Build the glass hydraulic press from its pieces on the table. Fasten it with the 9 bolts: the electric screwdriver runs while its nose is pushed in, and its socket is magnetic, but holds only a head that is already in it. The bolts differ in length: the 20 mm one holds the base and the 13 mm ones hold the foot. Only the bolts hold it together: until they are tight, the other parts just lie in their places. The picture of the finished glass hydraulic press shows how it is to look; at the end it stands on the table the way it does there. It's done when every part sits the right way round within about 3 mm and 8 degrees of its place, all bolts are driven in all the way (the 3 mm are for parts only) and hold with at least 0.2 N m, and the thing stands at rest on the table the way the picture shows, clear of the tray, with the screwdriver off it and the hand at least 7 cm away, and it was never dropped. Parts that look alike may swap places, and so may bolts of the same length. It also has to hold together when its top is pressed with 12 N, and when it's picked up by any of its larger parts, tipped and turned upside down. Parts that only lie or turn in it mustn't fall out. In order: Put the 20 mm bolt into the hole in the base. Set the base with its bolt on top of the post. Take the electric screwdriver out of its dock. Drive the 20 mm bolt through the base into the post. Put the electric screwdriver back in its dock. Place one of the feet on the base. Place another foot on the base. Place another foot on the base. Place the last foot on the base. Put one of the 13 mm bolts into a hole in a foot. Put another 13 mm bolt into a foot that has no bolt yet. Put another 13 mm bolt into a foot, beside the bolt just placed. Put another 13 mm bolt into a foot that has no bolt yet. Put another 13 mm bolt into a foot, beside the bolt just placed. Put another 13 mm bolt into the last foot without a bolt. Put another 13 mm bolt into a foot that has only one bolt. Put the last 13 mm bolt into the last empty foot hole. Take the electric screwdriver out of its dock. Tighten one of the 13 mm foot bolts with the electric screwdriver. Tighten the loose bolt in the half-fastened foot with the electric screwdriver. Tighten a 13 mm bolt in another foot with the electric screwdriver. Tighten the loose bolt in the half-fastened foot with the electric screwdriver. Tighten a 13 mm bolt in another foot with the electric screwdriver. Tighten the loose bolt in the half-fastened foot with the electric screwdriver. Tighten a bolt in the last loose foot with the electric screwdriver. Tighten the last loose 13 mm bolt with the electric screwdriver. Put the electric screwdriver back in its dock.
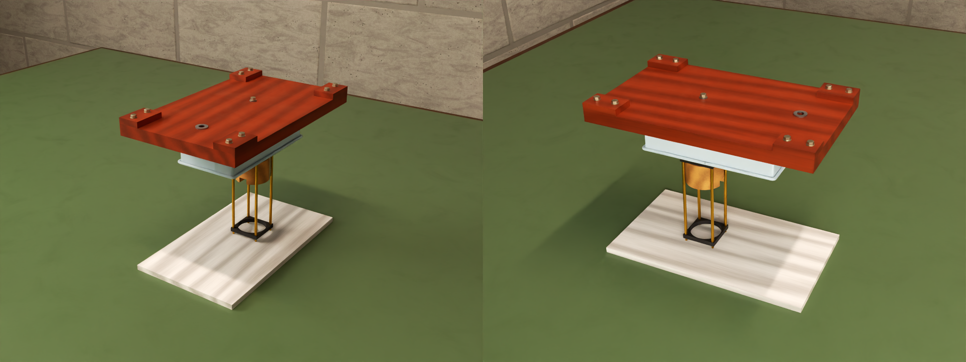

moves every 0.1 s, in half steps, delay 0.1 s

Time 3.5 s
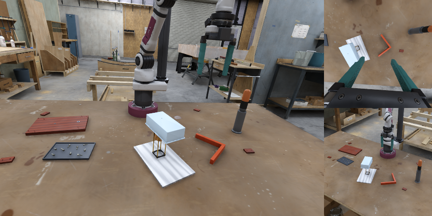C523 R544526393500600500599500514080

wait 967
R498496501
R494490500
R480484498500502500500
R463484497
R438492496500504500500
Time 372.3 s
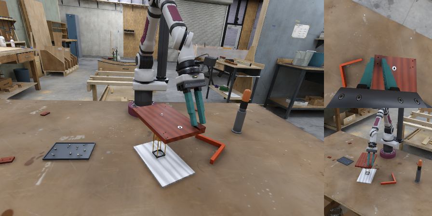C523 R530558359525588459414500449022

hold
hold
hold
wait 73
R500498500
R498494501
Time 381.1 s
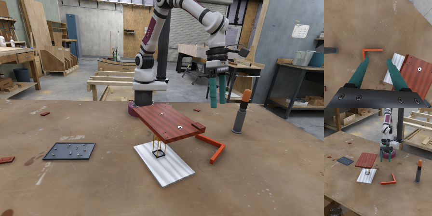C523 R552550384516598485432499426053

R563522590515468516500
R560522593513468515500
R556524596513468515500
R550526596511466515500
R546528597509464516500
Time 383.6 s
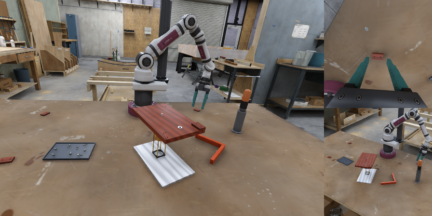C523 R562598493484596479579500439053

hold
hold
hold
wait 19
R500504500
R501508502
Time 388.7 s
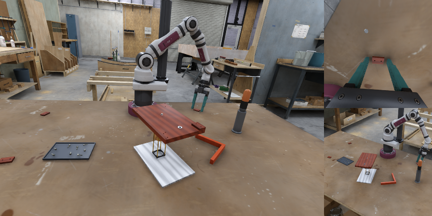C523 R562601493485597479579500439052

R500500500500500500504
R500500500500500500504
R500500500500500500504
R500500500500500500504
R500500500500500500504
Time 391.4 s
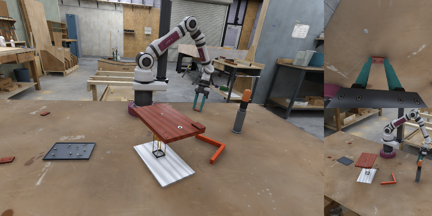C523 R562601493485597479579500439035

R514464479500502500500
R524456461500504500500
R531452445498506501500
R537450428498506501500
R539450417498506501500
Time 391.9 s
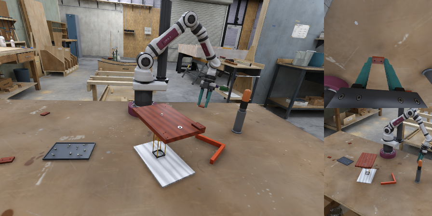C523 R568590484484597481577500437035

R535454410498508501500
R530458405498508501500
R518460402498508501500
R507462400496506499500
R496464399496508499500
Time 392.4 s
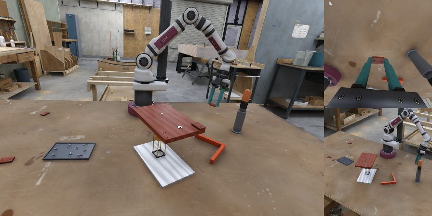C523 R575579460482597483573501431035

R490466399498508501500
R480466400498508501500
R470466402498508501500
R460468403496506501500
R453468408496506501500
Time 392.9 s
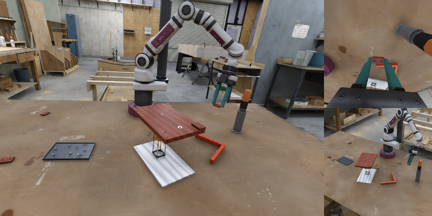C523 R570570435482597484567500426035

R447468414499508502500
R438468421499508502500
R429470425499508502500
R422472430497508503500
R416472436499508502500
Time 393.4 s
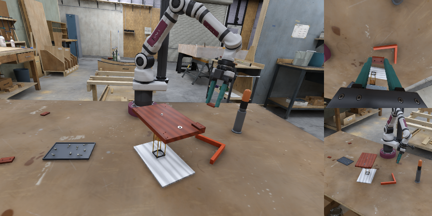C523 R554562413481597485562500422035

R409472442499508502500
R404474452499508502500
R400478461499508502500
R398482473499508502500
R394486482499510504500
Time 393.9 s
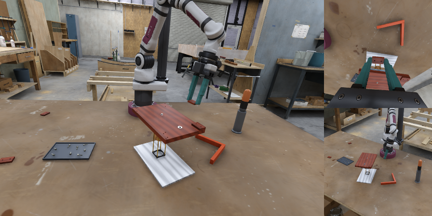C523 R530555400480597486557500418035

R397492492499508504500
R408500499499508502500
R430510503499506502500
R453518504
R478518504501502504500
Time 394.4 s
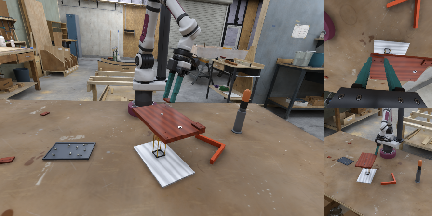C523 R508555399479597487551499414035

R493512504
hold
R500502500
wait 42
R501502502
R502504501
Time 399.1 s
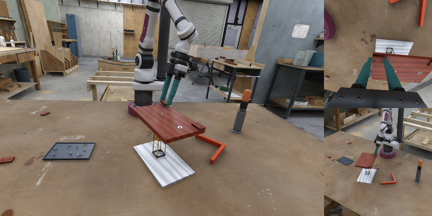C523 R506557400478597487550500414035

R502504501
R501504502
hold
R500502500
hold
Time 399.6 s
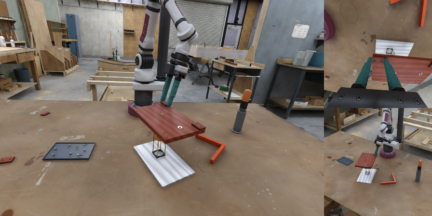C523 R506558400478597487551500414035

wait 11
R500502500
R499504498
R499504498
R500504500
R500504500
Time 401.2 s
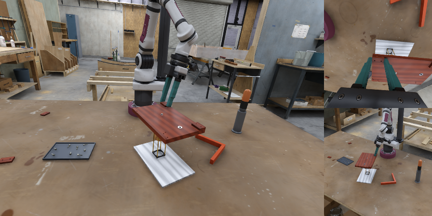C523 R506559400478597487550500414035

R500504500
hold
hold
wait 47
R500502500500500500515
hold
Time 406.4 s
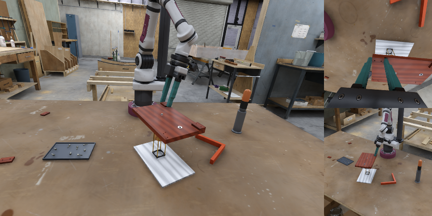C523 R506559400478597487551500414035

hold
hold
hold
hold
hold
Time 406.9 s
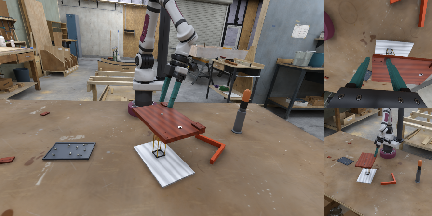C523 R506559400478597487551500414050

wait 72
R499500498
R499496498
R497488497
R487474491500504500500
R469468480502508499494
R446468468502512499500
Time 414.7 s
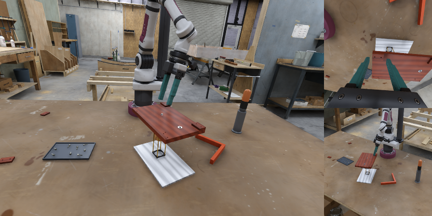C523 R504555398478597487549500413050

R426476458500518500500
R411486454498524501500
R401500455498526501500
R397510456499528502500
R397516458499528504500
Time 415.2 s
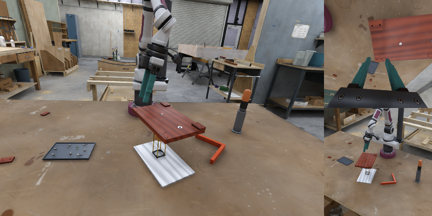C523 R483552387478597492532500405044

R398520460499528504503
R399524464499526502500
R400530466499522502500
R400534468499516504494
R399536470497512505500
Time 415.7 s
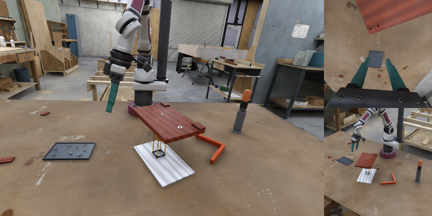C523 R457558378476597498510501400047

R400536472497510503500
R399538470
R401540470499502502500
R400540474499498504500
R401540478499496504500
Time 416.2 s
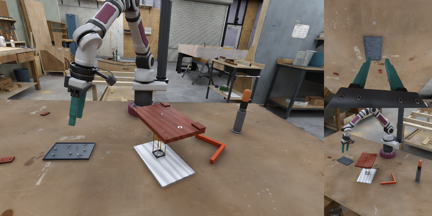C523 R431568370476597500504501400041

R399544478499492502500
R399546478497488503500
R400548480497486503500
R400548480499484502500
R402550480499482502500
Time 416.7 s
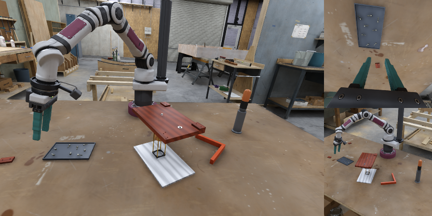C523 R406579365475597497512500401041

R404552481499480502500
R407554482499478502500
R419556487498480501500
R441552491496486501500
R460544493497490503500
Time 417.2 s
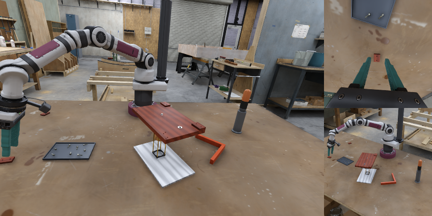C523 R383593361477597493529500404041

R480528496499494502500
R493516496
hold
hold
hold
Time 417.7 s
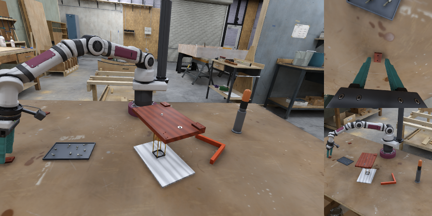C523 R379598360476597492532500405041

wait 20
R500502500
R500504500
R501506502
R501510502
R499512502
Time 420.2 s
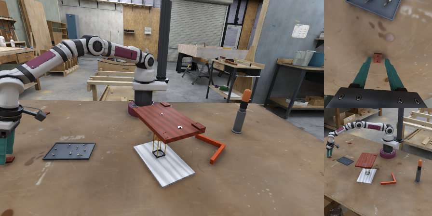C523 R379599360476597492532500405041

R499510502501502502500
R500506500
hold
hold
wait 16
R500500500500500500494
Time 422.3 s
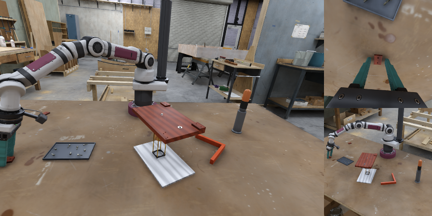C523 R379601360475597492531500405041

hold
R500500500500500500494
hold
R500500500500500500494
hold
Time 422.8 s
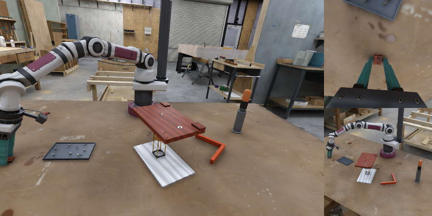C523 R379601360475597492531500405025

R500500500500500500494
hold
hold
hold
R500500500500500500494
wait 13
R500496500
R502490499
R509478495500496500500
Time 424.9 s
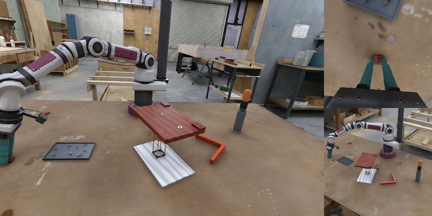C523 R379601360475597492531500405023

R517466488500492500500
R535454479500484500500
R554448473502476499500
R571448466501470498500
R581452458501466498500
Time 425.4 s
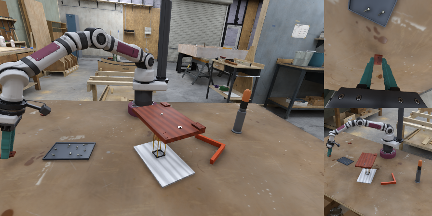C523 R386591356476596489542500409023

R589456456499464498500
R592456457499462498500
R593458461499462498500
R596462465502462499500
R599464468502462499500
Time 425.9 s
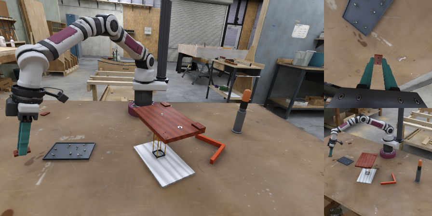C523 R409579346481596482568500427023

R599464470499460498500
R601466474499460498500
R602468479501460498500
R604468485501458498500
R605466489499458498500
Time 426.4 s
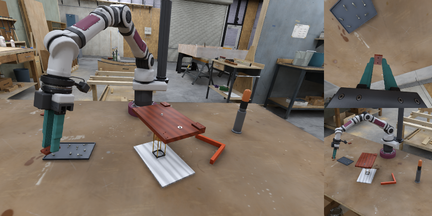C523 R435570339487596477589501455023

R604464491499458498500
R605462495501458498500
R606464499501458498500
R605466501501458498500
R606468505499458498500
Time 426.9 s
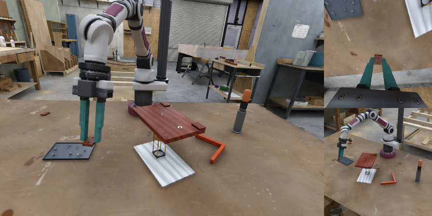C523 R462561337497597474600501491023

R606468512499458498500
R605474516502456499500
R604480520502456499500
R601490524501458498500
R591500525499462498500
